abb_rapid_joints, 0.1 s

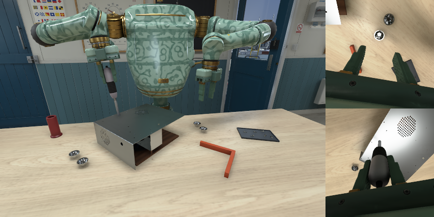R joints 71 66 -67 133 -131 110 30, 351 -243 262, 1 12 -99, 1 99 12, 30. L joints 85 43 -99 121 106 -95 135, 369 158 176, -4 -2 -100, -47 88 0, 54. Torso joints 371. Base. Camera 981 -118 364, -93 12 -35, 14 99 -1
T_ROB_R: MoveAbsJ [70.8,65.6,-66.9,132.8,-130.7,110.2,30.4], vmax, fine, tool0;
T_ROB_R: g_MoveTo 30.2;
T_ROB_L: MoveAbsJ [84.9,43.1,-99.0,120.5,106.2,-95.2,135.3], vmax, fine, tool0;
T_ROB_L: g_MoveTo 54.0;
Set_torso [370.8];
Set_base [0.0,0.0,0.0];

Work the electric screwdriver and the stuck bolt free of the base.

T_ROB_R: MoveAbsJ [69.6,66.3,-65.9,132.6,-129.0,108.1,30.2], vmax, fine, tool0;
T_ROB_R: g_MoveTo 0.0;
T_ROB_L: MoveAbsJ [84.9,43.0,-99.1,120.5,106.2,-95.3,135.4], vmax, fine, tool0;
Set_base [0.0,0.1,0.0];
